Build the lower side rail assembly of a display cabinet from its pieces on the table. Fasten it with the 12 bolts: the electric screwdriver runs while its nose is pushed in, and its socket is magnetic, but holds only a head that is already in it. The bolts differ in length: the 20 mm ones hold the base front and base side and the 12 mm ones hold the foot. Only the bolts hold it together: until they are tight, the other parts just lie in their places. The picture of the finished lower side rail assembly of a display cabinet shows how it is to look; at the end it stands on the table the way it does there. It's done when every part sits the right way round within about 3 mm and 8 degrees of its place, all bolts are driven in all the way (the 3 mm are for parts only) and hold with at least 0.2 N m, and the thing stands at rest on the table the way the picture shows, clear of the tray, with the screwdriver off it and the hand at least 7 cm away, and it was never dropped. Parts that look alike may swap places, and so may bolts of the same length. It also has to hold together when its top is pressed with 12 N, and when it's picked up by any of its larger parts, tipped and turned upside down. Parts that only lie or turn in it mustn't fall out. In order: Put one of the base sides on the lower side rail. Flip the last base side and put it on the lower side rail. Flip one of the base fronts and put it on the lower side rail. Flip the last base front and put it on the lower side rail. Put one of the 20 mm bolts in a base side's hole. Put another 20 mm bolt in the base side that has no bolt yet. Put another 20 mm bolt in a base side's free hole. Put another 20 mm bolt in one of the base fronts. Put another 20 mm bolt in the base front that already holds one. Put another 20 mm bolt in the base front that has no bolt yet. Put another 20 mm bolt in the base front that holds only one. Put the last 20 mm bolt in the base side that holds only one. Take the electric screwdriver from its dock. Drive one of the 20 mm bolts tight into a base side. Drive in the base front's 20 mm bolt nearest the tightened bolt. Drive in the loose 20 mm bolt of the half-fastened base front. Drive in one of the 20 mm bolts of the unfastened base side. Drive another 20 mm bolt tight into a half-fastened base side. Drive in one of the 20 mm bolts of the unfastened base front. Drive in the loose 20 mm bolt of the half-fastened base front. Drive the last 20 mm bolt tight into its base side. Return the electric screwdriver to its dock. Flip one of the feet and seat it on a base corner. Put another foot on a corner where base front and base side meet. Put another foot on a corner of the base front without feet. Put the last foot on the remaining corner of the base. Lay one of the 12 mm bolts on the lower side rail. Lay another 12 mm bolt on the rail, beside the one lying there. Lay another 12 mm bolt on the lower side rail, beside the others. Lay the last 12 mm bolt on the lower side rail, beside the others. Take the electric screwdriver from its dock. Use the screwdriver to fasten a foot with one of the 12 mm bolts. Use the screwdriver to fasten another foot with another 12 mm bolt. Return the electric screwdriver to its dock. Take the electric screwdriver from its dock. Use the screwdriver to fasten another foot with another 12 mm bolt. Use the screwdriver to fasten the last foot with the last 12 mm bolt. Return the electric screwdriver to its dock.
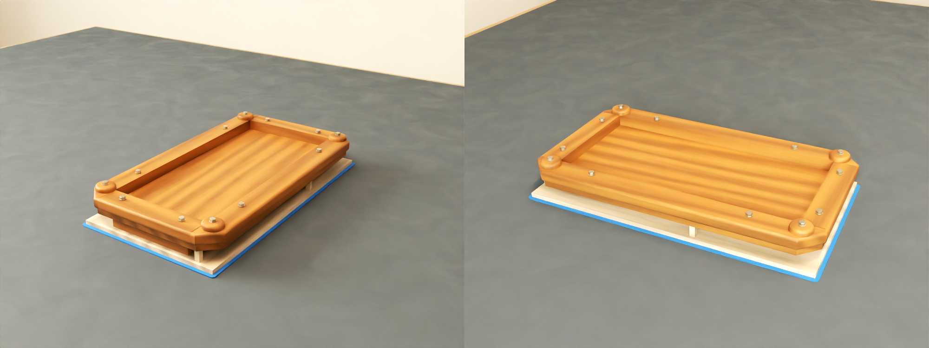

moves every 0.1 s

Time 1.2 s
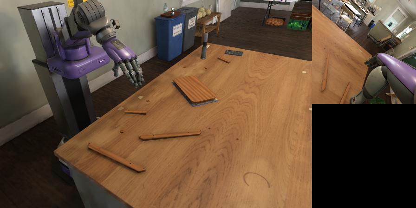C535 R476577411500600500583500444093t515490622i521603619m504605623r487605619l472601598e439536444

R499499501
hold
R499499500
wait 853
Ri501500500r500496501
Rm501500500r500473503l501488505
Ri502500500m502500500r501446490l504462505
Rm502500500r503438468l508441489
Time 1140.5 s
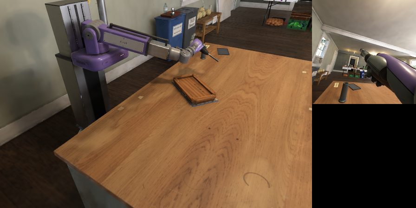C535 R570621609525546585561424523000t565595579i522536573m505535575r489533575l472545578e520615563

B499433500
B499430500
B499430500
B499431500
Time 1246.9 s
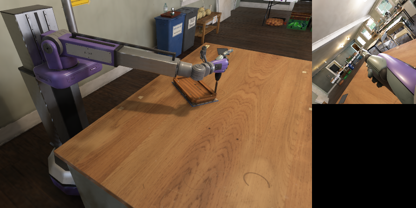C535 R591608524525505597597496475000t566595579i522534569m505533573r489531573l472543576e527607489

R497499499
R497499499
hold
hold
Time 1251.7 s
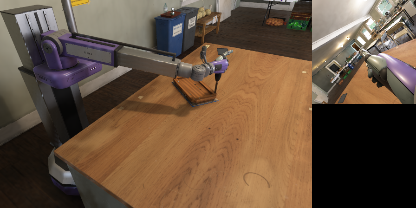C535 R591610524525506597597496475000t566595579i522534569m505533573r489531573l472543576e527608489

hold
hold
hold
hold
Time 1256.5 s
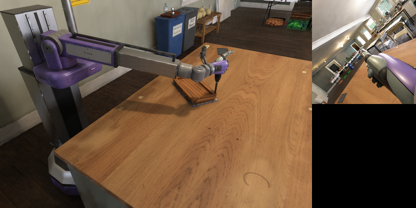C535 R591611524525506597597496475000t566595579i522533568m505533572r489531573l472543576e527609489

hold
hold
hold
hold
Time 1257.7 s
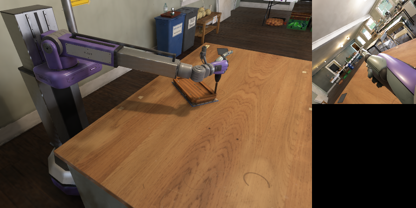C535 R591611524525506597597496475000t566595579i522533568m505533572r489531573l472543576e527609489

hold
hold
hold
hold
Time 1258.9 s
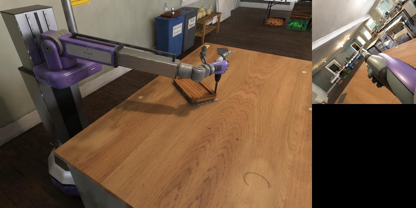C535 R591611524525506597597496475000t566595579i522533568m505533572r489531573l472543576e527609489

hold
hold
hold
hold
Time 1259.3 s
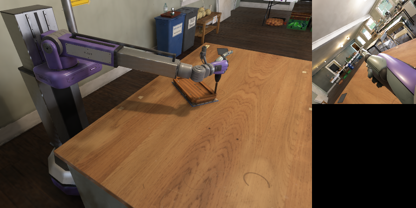C535 R591611524525506597597496475000t566595579i522533568m505533572r489531573l472543576e527609489

hold
hold
hold
hold
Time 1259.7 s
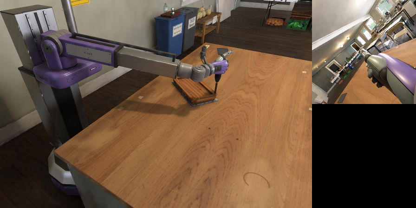C535 R591611524525506597597496475000t566595579i522533568m505533572r489531573l472543576e527609489

hold
hold
hold
hold
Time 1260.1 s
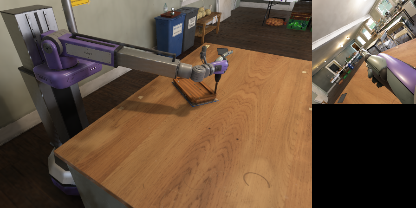C535 R591611524525506597597496475000t566595579i522533568m505533572r489531573l472543576e527609489

hold
hold
hold
hold
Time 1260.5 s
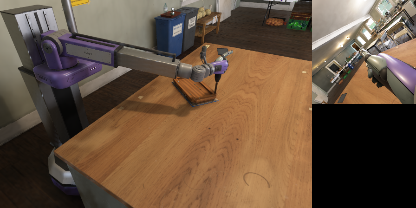C535 R591611524525506597597496475000t566595579i522533568m505533572r489531573l472543576e527609489

hold
hold
hold
hold
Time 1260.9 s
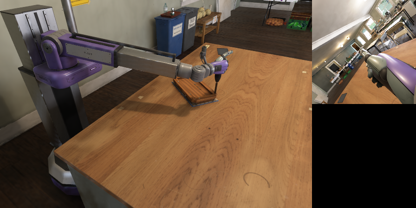C535 R591611524525506597597496475000t566595579i522533568m505533572r489531573l472543576e527609489

hold
hold
hold
hold
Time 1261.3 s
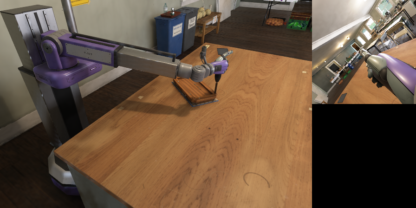C535 R591611524525506597597496475000t566595579i522533568m505533572r489531573l472543576e527609489

hold
hold
hold
hold
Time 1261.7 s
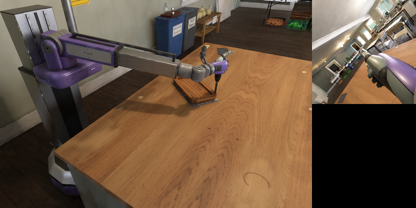C535 R591611524525506597597496475000t566595579i522533568m505533572r489531573l472543576e527609489

hold
hold
hold
hold
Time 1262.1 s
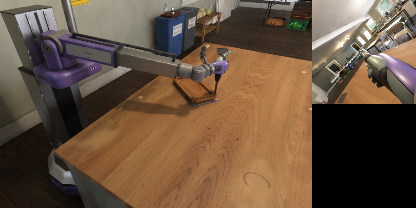C535 R591611524525506597597496475000t566595579i522533568m505533572r489531573l472543576e527609489

hold
hold
hold
hold
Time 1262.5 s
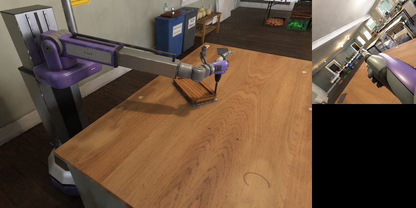C535 R591611524525506597597496475000t566595579i522533568m505533572r489531573l472543576e527609489

hold
hold
hold
hold
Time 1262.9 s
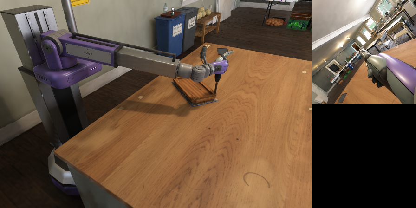C535 R591611524525506597597496475000t566595579i522533568m505533572r489531573l472543576e527609489

hold
hold
hold
hold
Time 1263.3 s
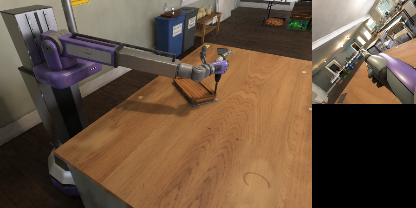C535 R591611524525506597597496475000t566595579i522533568m505533572r489531573l472543576e527609489

hold
hold
hold
hold
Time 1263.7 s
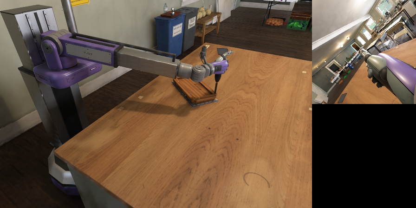C535 R591611524525506597597496475000t566595579i522533568m505533572r489531573l472543576e527609489

hold
hold
hold
hold
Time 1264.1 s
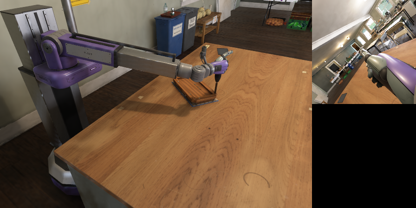C535 R591611524525506597597496475000t566595579i522533568m505533572r489531573l472543576e527609489

hold
hold
hold
hold
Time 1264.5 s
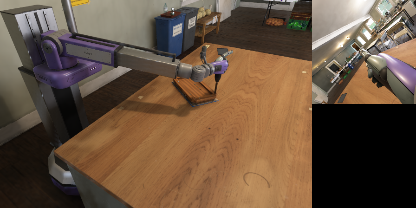C535 R591611524525506597597496475000t566595579i522533568m505533572r489531573l472543576e527609489

hold
hold
hold
hold
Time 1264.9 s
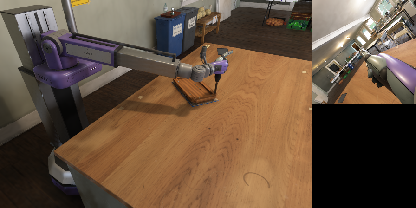C535 R591611524525506597597496475000t566595579i522533568m505533572r489531573l472543576e527609489

hold
hold
hold
hold
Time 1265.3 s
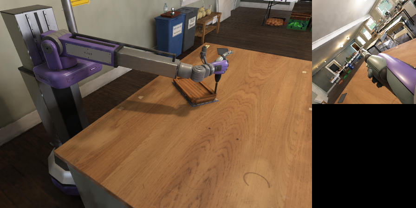C535 R591611524525506597597496475000t566595579i522533568m505533572r489531573l472543576e527609489

hold
hold
hold
hold
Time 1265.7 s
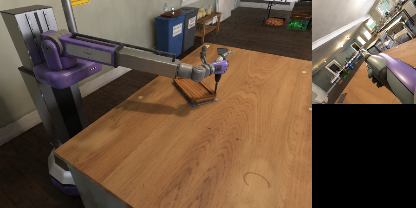C535 R591611524525506597597496475000t566595579i522533568m505533572r489531573l472543576e527609489

hold
hold
hold
hold
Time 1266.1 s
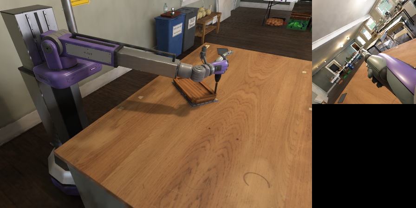C535 R591611524525506597597496475000t566595579i522533568m505533572r489531573l472543576e527609489

hold
hold
hold
hold
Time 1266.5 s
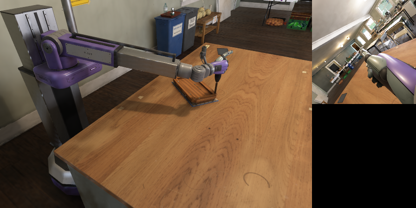C535 R591611524525506597597496475000t566595579i522533568m505533572r489531573l472543576e527609489

hold
hold
hold
hold
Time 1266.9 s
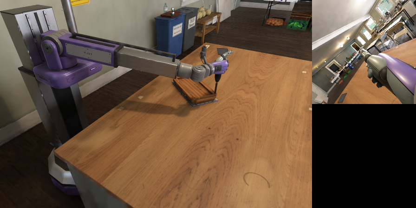C535 R591611524525506597597496475000t566595579i522533568m505533572r489531573l472543576e527609489

hold
hold
hold
hold
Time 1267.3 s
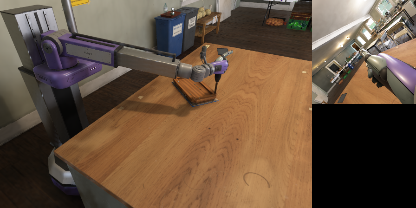C535 R591611524525506597597496475000t566595579i522533568m505533572r489531573l472543576e527609489

hold
hold
hold
hold
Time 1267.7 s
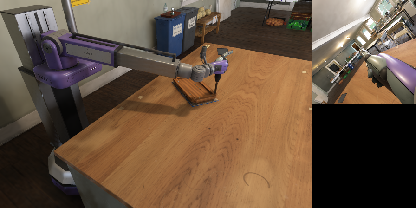C535 R591611524525506597597496475000t566595579i522533568m505533572r489531573l472543576e527609489

hold
hold
hold
hold
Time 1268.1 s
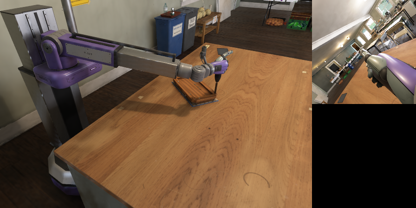C535 R591611524525506597597496475000t566595579i522533568m505533572r489531573l472543576e527609489

hold
hold
hold
hold
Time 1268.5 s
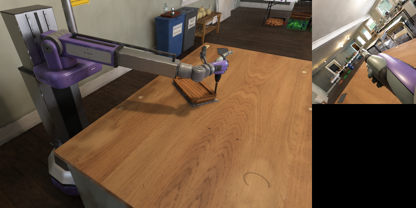C535 R591611524525506597597496475000t566595579i522533568m505533572r489531573l472543576e527609489

hold
hold
hold
hold
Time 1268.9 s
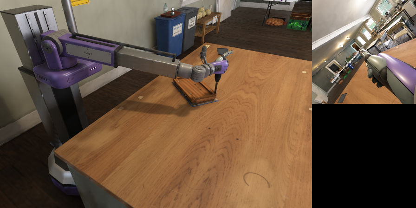C535 R591611524525506597597496475000t566595579i522533568m505533572r489531573l472543576e527609489

hold
hold
hold
hold
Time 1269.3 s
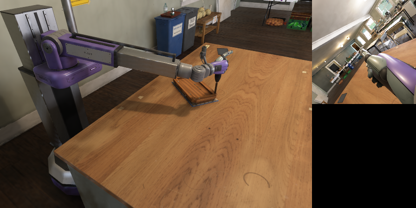C535 R591611524525506597597496475000t566595579i522533568m505533572r489531573l472543576e527609489

hold
hold
hold
hold
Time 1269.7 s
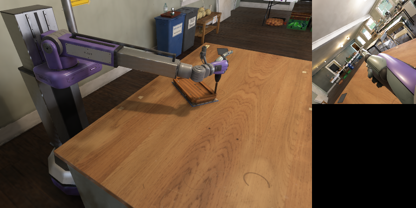C535 R591611524525506597597496475000t566595579i522533568m505533572r489531573l472543576e527609489

hold
hold
hold
hold
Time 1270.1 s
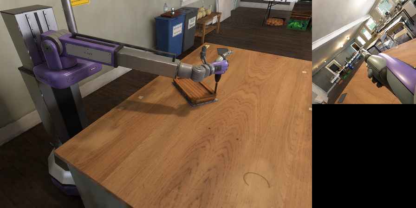C535 R591611524525506597597496475000t566595579i522533568m505533572r489531573l472543576e527609489

hold
hold
hold
hold
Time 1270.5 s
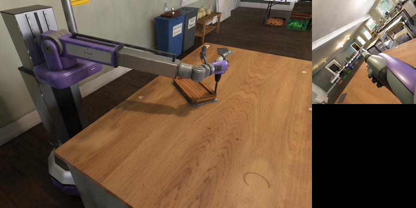C535 R591611524525506597597496475000t566595579i522533568m505533572r489531573l472543576e527609489

hold
hold
hold
hold
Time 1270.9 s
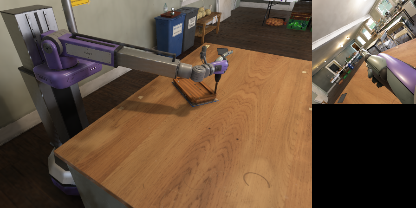C535 R591611524525506597597496475000t566595579i522533568m505533572r489531573l472543576e527609489

hold
hold
hold
hold
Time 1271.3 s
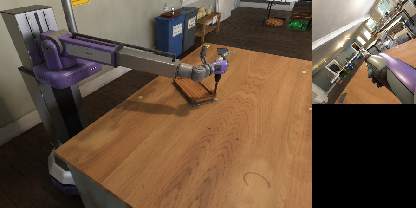C535 R591611524525506597597496475000t566595579i522533568m505533572r489531573l472543576e527609489

hold
hold
hold
hold
